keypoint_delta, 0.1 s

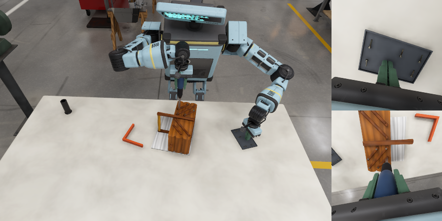R 76 739 901, 0 100 0, -100 0 4, 34. L 485 1048 796, 0 100 0, -32 0 95, 1. Base. Camera 1823, 0 71 70, 100 0 0

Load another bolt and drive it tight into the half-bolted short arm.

R500503500467500501533500499 L500501500502499495499499504 B500500500
